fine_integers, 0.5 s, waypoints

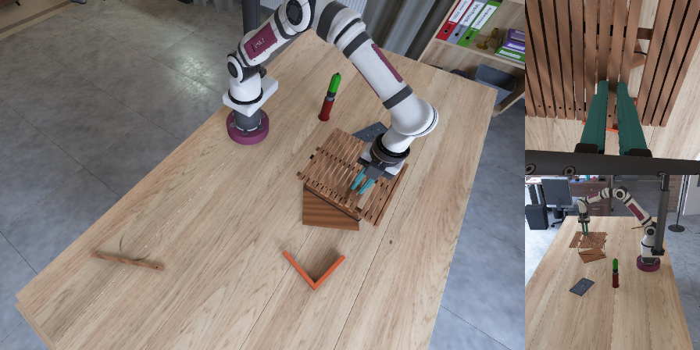R 462 -118 185, -1 -6 -100, 100 -2 0, 10. Camera 410 -489 725, -28 41 -87, 82 57 0
46218,-11793,18524,22186,21661,-728,1008

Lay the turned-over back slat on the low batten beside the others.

46208,-11792,18305,22180,21658,-723,662
